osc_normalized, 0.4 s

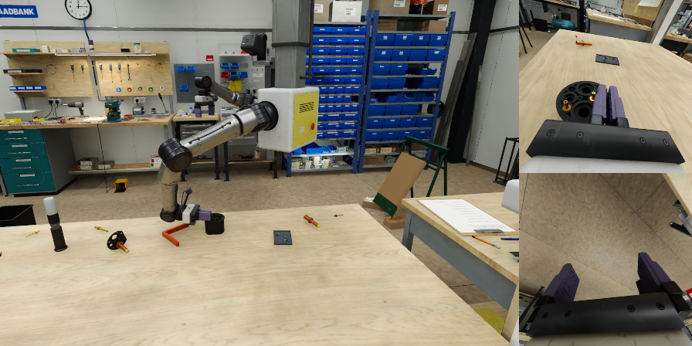R 516 40 470, 0 0 -100, 0 100 0, 94. L 166 427 91, -86 -49 -9, -49 87 0, 4. Base. Camera -691 1305 689, 53 -79 -32, -83 -55 -1

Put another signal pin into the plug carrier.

[0.000, 0.000, 0.000, 0.000, 0.000, 0.000, -1.00, 0.000, 0.000, 0.000, 0.000, 0.000, 0.000, 0.59, 0.000, 0.000, 0.000]
